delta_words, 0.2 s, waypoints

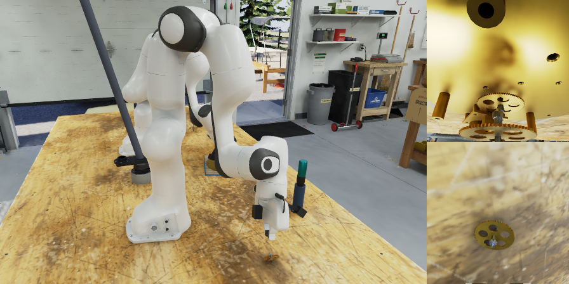R 168 572 715, -5 92 -39, 14 -38 -91, 18. L 91 588 1339, 46 85 26, -52 2 86, 4. Camera 654, 0 37 93, 100 0 0

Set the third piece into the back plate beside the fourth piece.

R right 3 up 2 away 5 tipnear 1 cw 13 tipright 3 L right 0 tipaway 0 close 4
